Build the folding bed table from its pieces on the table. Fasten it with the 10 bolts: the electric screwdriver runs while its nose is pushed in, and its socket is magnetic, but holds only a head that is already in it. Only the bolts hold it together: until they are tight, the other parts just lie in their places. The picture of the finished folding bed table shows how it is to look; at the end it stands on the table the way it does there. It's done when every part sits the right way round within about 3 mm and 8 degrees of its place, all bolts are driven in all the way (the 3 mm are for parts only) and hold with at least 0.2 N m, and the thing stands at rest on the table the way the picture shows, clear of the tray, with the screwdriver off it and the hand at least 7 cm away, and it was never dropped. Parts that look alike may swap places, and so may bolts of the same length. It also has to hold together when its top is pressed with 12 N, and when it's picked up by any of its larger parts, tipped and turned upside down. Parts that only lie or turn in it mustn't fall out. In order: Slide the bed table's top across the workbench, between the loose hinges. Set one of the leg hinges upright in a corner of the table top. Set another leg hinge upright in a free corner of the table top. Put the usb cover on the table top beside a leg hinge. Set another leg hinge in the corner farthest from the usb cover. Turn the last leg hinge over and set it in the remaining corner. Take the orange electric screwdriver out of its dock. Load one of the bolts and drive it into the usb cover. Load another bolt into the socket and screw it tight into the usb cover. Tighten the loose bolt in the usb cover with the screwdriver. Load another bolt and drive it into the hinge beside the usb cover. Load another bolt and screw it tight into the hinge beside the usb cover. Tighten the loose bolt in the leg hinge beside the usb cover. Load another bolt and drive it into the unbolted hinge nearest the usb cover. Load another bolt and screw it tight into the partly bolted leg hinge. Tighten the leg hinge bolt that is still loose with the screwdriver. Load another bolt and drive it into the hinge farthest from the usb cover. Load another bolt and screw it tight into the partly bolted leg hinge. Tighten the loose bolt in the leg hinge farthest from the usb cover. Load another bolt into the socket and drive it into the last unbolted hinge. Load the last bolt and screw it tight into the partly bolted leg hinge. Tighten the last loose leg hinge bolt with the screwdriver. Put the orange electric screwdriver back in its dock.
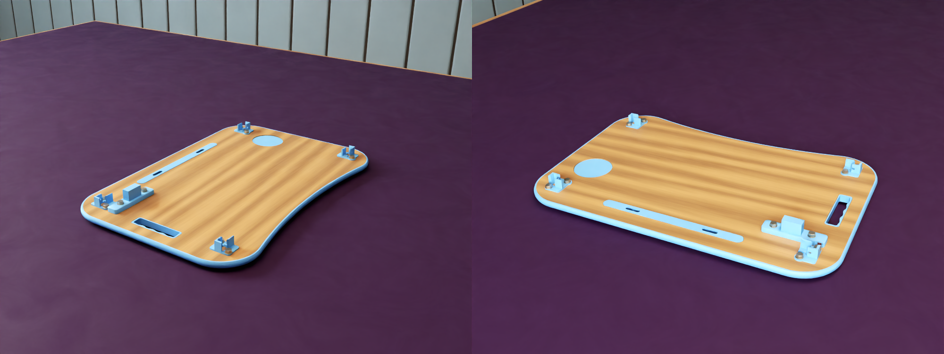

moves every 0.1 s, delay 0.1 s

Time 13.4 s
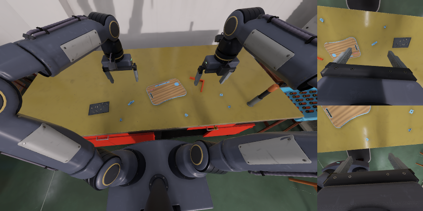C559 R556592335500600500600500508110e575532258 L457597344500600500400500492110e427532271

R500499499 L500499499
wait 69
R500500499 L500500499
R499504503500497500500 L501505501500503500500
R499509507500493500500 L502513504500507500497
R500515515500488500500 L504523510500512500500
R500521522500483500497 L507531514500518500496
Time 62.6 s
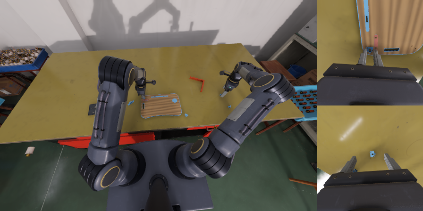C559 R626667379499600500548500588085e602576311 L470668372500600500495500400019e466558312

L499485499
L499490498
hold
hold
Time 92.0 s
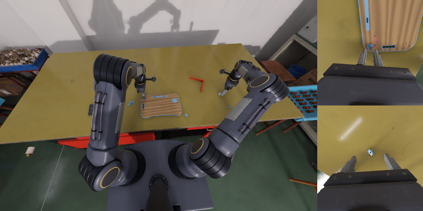C559 R627667382500600500548500588085e601578314 L470663372500600500495500400019e465556310

R500500499499491497466
R500500499498483494500
R500500499497476492460
R501500500498472490471
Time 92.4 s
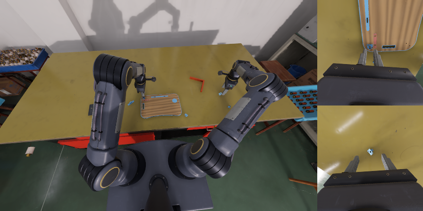C559 R627667382508600498525500597054e600578315 L470663372500600500495500400019e465556310

R501500501499470489484
R501499502500469489500
R501500502502469489500e501490492
R501503502503472490500
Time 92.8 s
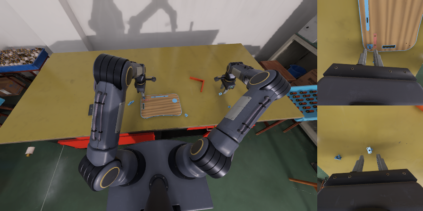C559 R628668383524597505479500598038e599573313 L470663372500600500495500400019e466556310

R501508502503475492500
R502514503502483494500
R503519503502492497500
R502517502501497499500
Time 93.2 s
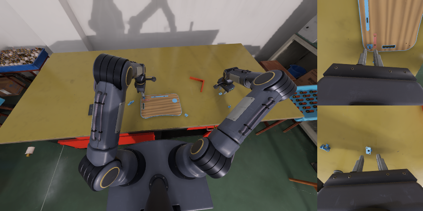C559 R629674385530594516453500589038e600574312 L470663372500600500495500400019e466556310

R502508501500499500475
R501502500500500500500
R500500499
hold
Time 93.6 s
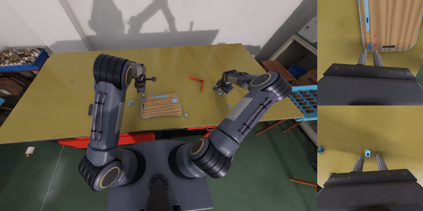C559 R630677385530594516453500588035e600576313 L470663372500600500495500400019e465556310

hold
hold
hold
hold
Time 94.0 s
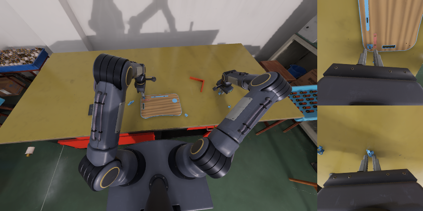C559 R630677385530594516453500588013e600576313 L470663372500600500495500400019e465556310

hold
hold
hold
hold
R499498499500500500525
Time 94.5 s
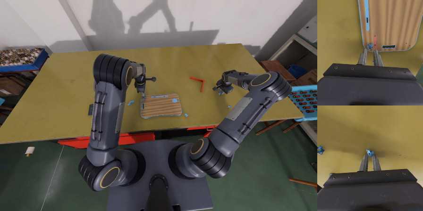C559 R630677385530594516453500588013e600576313 L470663372500600500495500400019e465556310

hold
hold
hold
hold
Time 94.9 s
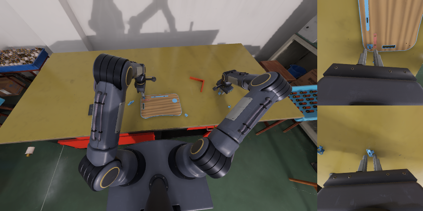C559 R630677385530594516453500588031e600575313 L470663372500600500495500400019e465556310

hold
hold
R499497499
R499495499501500500510
R499490498
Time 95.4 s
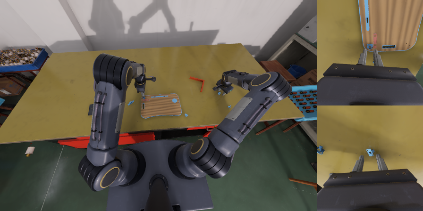C559 R630676385530594516453500588038e600575313 L470663372500600500495500400019e465556310

R498484497500500500522
R497479497499502500500
R497477497499506501514
R497480498499512504500
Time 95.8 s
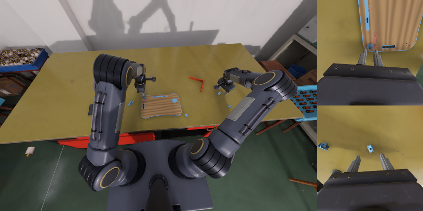C559 R630669384530594515455500589067e599570310 L470663372500600500495500400019e465556310

R497484498498518506512
R497492497497524509500
R496500497498529511500
R496504498499532511500
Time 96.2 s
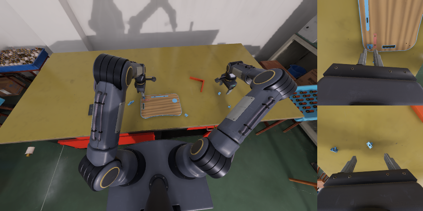C559 R629664384522597504484500599084e599573313 L470663372500600500495500400019e466556310

R496503498500533511500
R495503499502530511500
R496503499502526509504
R497501500502520506500
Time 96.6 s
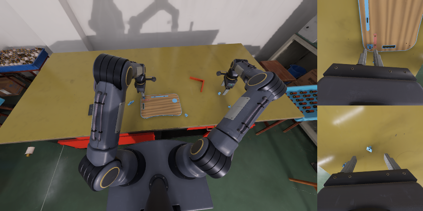C559 R627666384505600499531500595084e600579315 L470663372500600500495500400019e465555310

R497500500502512504500
R499499499502506502500
R500499499501502501497
R499499499
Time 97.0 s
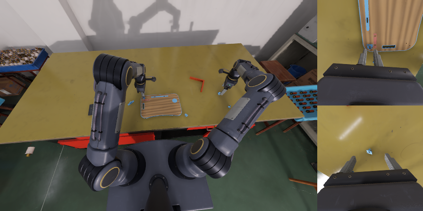C559 R626667384500600500547500588088e601579315 L470663372500600500495500400019e465555310

hold
hold
hold
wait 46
R499499499500502500495
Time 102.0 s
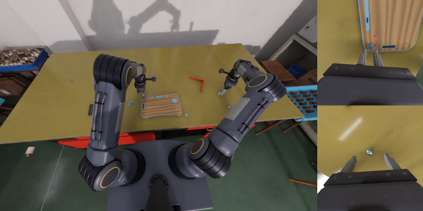C559 R626667384500600500547500588085e601579315 L470663372500600500495500400019e465556310

R499499499500508499500
R499499498499516499492
R499498498499525499500
R499499499498531498492
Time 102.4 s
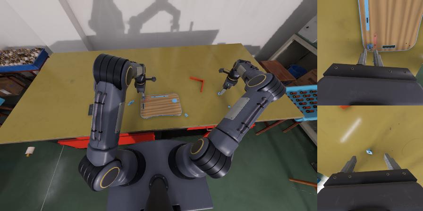C559 R626667384500600499561500579077e600579316 L470663372500600500495500400019e465556310

R499499499498534498500
R498499498498534498500
R499498498498533499500
R499499498498534499495e498508506
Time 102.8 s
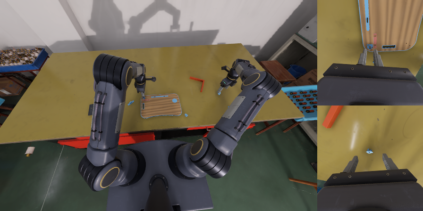C559 R626667384502600496592500539074e597579319 L470663372500600500495500400019e465555310

R498500498497534499500
R498499498497535500500
R498498499498534500500
R498499498498534500495
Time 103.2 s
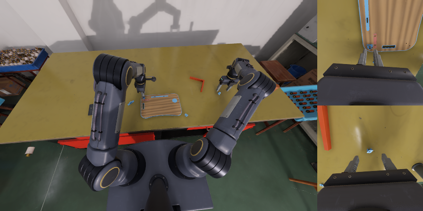C559 R626667383499600491599500487069e596582321 L470663372500600500495500400019e465555310

R497500498498534501500
R497499499498535501500
R497499499498534502500
R497499499498534502495
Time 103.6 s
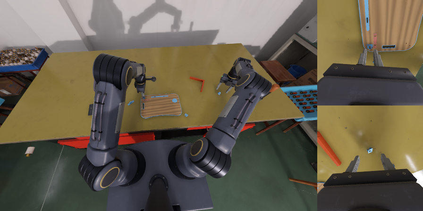C559 R625667383492599490580500440064e595585322 L470663372500600500495500400019e465555310

R498499499499534502500
R498499499499534502497
R498499499499534502500
R497499500499534502500
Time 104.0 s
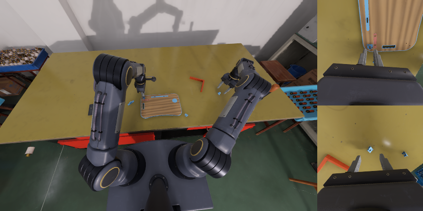C559 R624667383485599494538500408056e596585321 L470663372500600500495500400019e465555310

R497499501500533502500
R498499500500534503495
R499499500500534503500
R499499501501534502500
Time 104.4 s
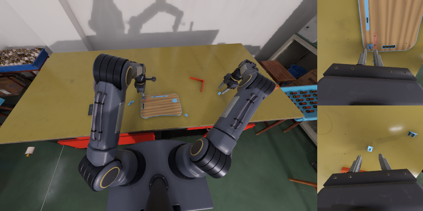C559 R624667384480598503488500401051e597581319 L470663372500600500495500400019e465555310

R499499501501534502500
R499499501501534502495
R499499501502533502500
R499499500502533502500
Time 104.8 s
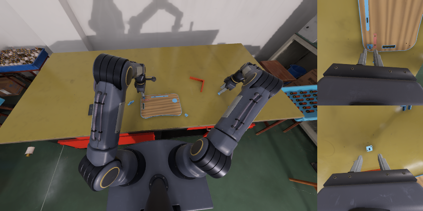C559 R624668385481597514440500420046e596575316 L470663372500600500495500400019e465555310

R500498500502534501500
R500499501502534501495
R500499501502534501500e493488498
R501499500503534501500
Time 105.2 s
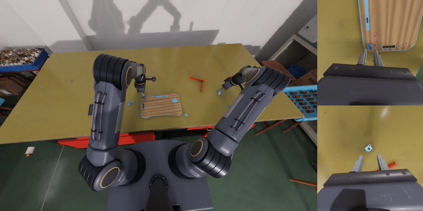C559 R624668385489596525408500461041e593569315 L470663372500600500495500400019e465555310

R501499500503534500500
R502499500502534500497
R501498500502533500507
R502500499503533499500
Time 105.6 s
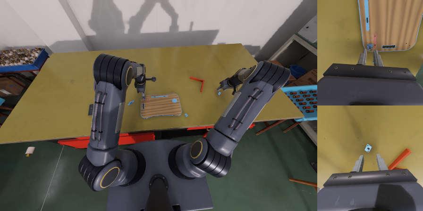C559 R625668386503595531401500512038e586564317 L470663372500600500495500400019e466556311

R502504499502529499500
R502510500501523499500e474510521
R503517502501514499500
R502519503501506499500e491518516
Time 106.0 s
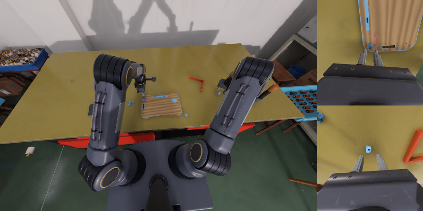C559 R626672386517594529413500549038e577567324 L470663372500600500495500400019e466556310

R502513501
R499505501500500500475
R500500500
hold
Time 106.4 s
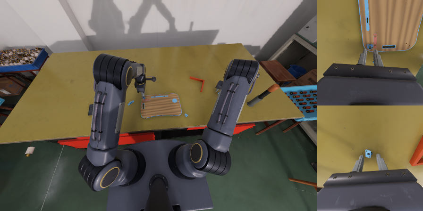C559 R627677387518594529415500552038e576570326 L470663372500600500495500400019e466555310

hold
hold
hold
hold
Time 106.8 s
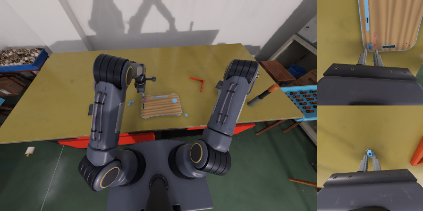C559 R627677387518594529415500552013e576570326 L470663372500600500495500400019e466555310

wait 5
R499499499500500500525
hold
hold
hold
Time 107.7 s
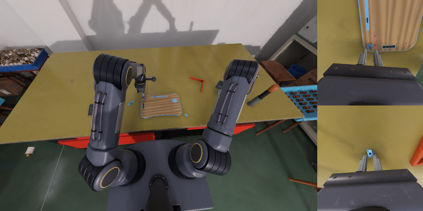C559 R627677387518594529415500552032e576570326 L470663372500600500495500400019e466555310

hold
hold
R500498499
R500496498
R499491497500500500506
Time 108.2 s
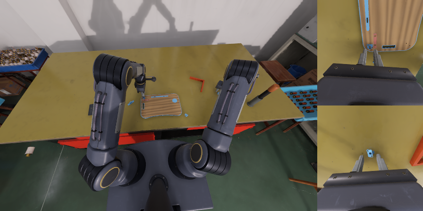C559 R627676387518594529415500552038e576570326 L470663372500600500495500400019e466555310

R498486497
R497481497500499500514
R497477497500497500500
R497477497498492500521
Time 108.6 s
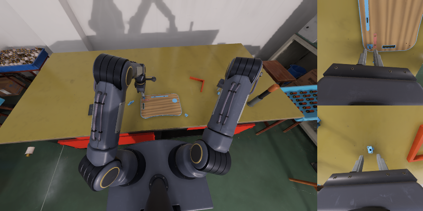C559 R626669386517594529414500550052e574565323 L470663372500600500495500400019e466555310

R498481497496485501500
R499487498495478502508
R499495497494473502500
R499500497493469502508
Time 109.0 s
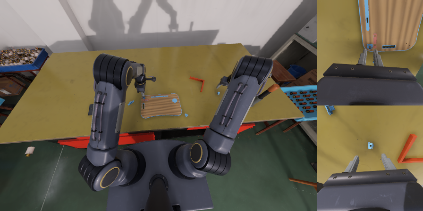C559 R626664385506596526402501521068e579564320 L470663372500600500495500400019e466555310

R499502497493467501500
R500502497492467499509
R500502496492467498500
R500502496493467498500
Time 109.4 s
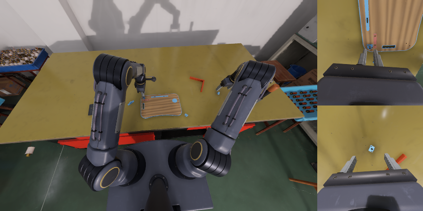C559 R626665384497599514404501471085e585570321 L470663372500600500495500400019e465555310

R501502496493467497500
R502502496493468496500
R502501497495472496500
R501501497497478497500
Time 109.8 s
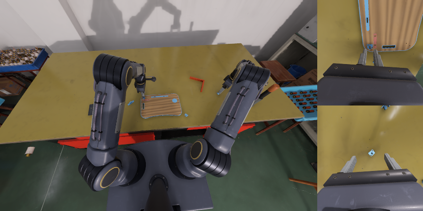C559 R627666383497600503428500430085e586575323 L470663372500600500495500400019e465555310

R501500498498485497500
R500499499499492498500
R499499499499496499500
R499499499
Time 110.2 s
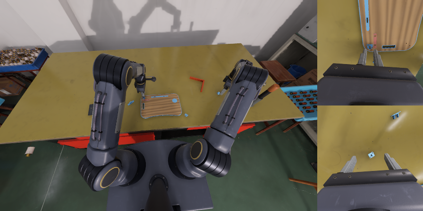C559 R628667383500600500440500420085e586575324 L470663372500600500495500400019e465555310

hold
hold
hold
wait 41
R499499499501502500481
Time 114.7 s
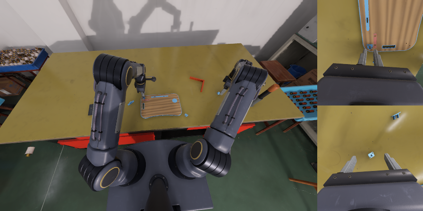C559 R628667383500600500440500420085e586576324 L470663372500600500495500400019e465555310

R498499500502506501500
R497499500502512503471
R497499500504520504500
R496500501506526505462
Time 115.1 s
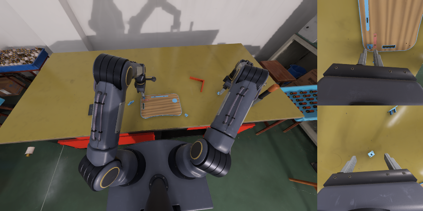C559 R627667383497600504426500433071e586575323 L470663372500600500495500400019e465555310

R495500501507529505500
R495500501508530504482
R495499502509531503500
R495499502509531502500
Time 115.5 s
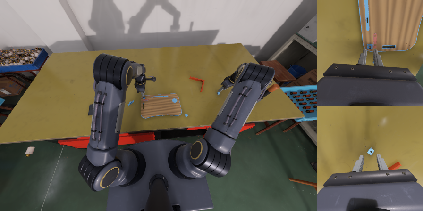C559 R625667384495598518404500472039e586569321 L470663372500600500495500400019e465555310

R496500502509531501500
R497501501508528500500
R497506502508525499500
R498512503506520499500
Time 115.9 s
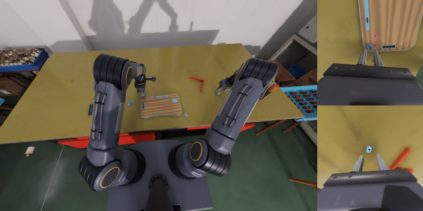C559 R624669385505595531401500516039e581564320 L470663372500600500495500400019e466555310

R500516503503512499500
R501517504502505500500
R501512503
R500506501500500500474
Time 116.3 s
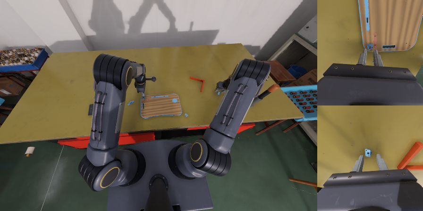C559 R624676387509594533404500527039e581569323 L470663372500600500495500400019e465555310

hold
hold
hold
hold
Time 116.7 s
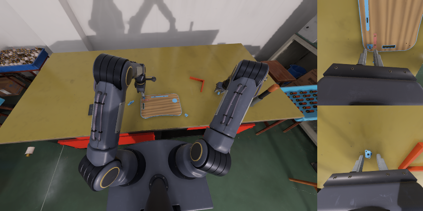C559 R624677387509594533404500527029e581569323 L470663372500600500495500400019e466555310

hold
hold
hold
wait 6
R499499499500500500525
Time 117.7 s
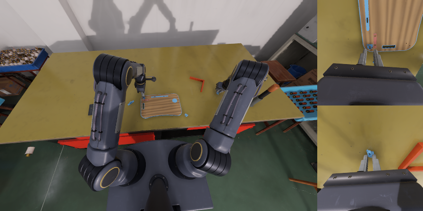C559 R624677387509594533404500527013e581569323 L470663372500600500495500400019e466555310

hold
hold
hold
hold
